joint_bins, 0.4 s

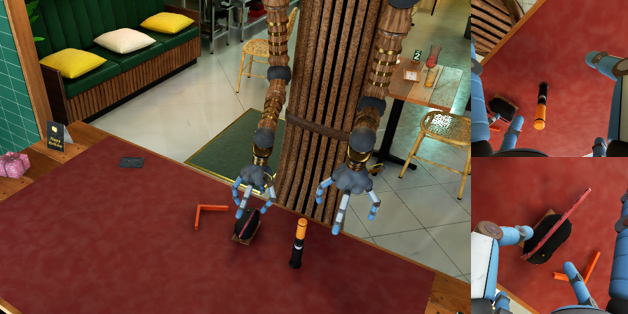R joints 21 -12 -40 95 -12 -68 102, 505 -50 136, 30 3 -95, 13 -99 1, 82, tips 0 -51 179, 143 0 160, 0 51 179, -141 0 162. L joints 19 -6 -10 114 -1 -108 -94, 476 299 277, 0 0 -100, -10 100 0, 160, tips 0 90 179, 144 0 159, 0 -90 179, -146 0 158. Torso joints 703. Base. Camera 1633 504 1267, -71 -40 -58, -51 86 4

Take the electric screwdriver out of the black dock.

128 128 128 130 128 126 128 107 128 128 128 128 128 128 128 128 128 129 128 129 128 128 128 128 128 128 128 209 128 128 128 128 128 128 128 128 128 128 128 128 128 128 128 128
